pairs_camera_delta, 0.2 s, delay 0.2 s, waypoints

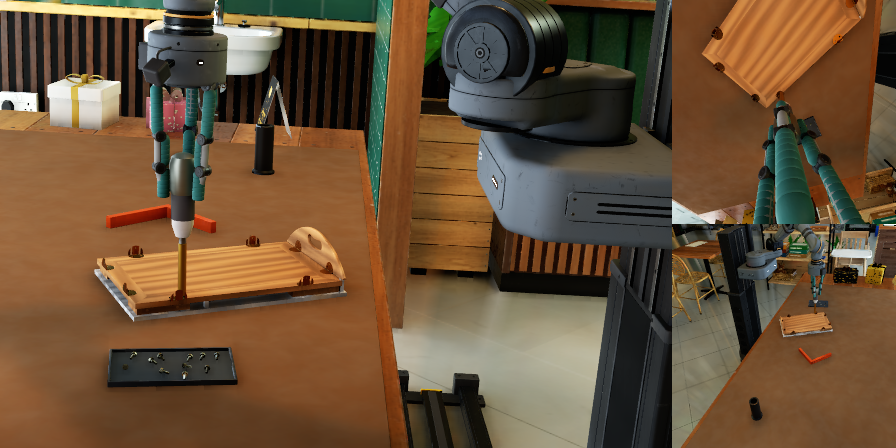R -200 -50 1386, -7 96 26, 90 -5 44, 37. Base. Camera 528, 6 -96 -28

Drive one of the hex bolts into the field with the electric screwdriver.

position x=+0 y=+6 z=+4 rotation rx=+0.2 ry=+0.1 rz=-0.5 grip=-17 | base forward=+0 left=+0 turn_left=+0.0
